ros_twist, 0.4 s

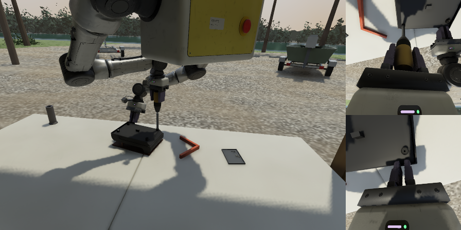R 466 0 839, -24 41 -88, 87 50 0, 9. L 313 -59 1001, -1 0 -100, 96 29 -1, 37. Base. Camera -399 413 1287, 72 -57 -40, -61 -79 3

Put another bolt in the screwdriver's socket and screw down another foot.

right_twist: {linear: {x: 0.000, y: 0.000, z: 0.000}, angular: {x: 0.00, y: 0.00, z: 0.00}}
right_gripper: {position: 0.010}
left_twist: {linear: {x: 0.000, y: 0.001, z: -0.001}, angular: {x: 0.00, y: 0.00, z: 0.00}}
left_gripper: {position: 0.027}
cmd_vel: {linear: {x: 0.000, y: 0.000}, angular: {z: 0.000}}
